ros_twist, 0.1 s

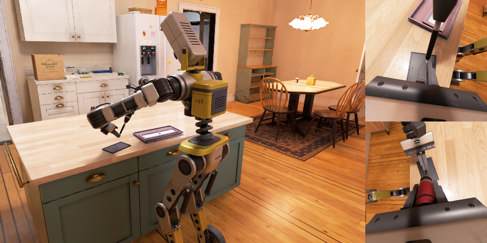R 469 65 207, 0 57 -82, 100 -3 -2, 35. L 469 169 80, 0 -67 -74, -100 0 0, 2. Base. Camera -730 1027 620, 60 -74 -30, -77 -63 2

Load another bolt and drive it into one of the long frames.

right_twist: {linear: {x: 0.000, y: 0.000, z: 0.000}, angular: {x: 0.00, y: -0.77, z: 1.14}}
right_gripper: {position: 0.000}
left_twist: {linear: {x: 0.000, y: 0.000, z: 0.000}, angular: {x: 0.00, y: 0.00, z: 0.00}}
left_gripper: {position: 0.000}
cmd_vel: {linear: {x: 0.000, y: 0.000}, angular: {z: 0.00}}
